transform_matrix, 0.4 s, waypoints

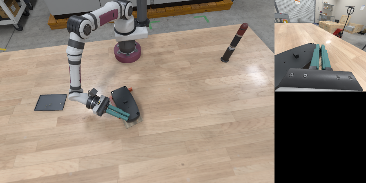R 480 -53 87, 50 85 -18, 86 -51 0, 6. Camera 769 -24 697, -56 5 -83, 14 99 -3
matrix: 0.089 0.863 0.498 0.480 0.151 -0.505 0.849 -0.053 0.984 0.000 -0.176 0.087; gripper: 0.006

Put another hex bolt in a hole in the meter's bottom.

gripper: 0.021
